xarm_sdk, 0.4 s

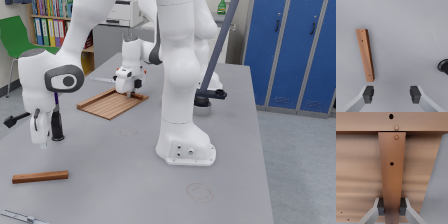R 360 -63 23, 0 1 -100, -33 -94 -1, 22. L 455 561 105, 0 0 -100, 40 -92 0, 60. Camera -71 1325 632, 15 -89 -44, -98 -19 5
right.set_servo_cartesian([360.2, -62.6, 22.8, -179.5, 0.0, -19.1])
right.set_gripper_position(230)
left.set_servo_cartesian([454.9, 561.3, 104.9, 179.9, 0.1, 23.5])
left.set_gripper_position(642)

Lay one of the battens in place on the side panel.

right.set_servo_cartesian([360.0, -63.4, 19.9, -179.8, -0.2, -19.1])
right.set_gripper_position(409)
left.set_servo_cartesian([455.0, 561.2, 104.9, 179.9, 0.1, 23.5])
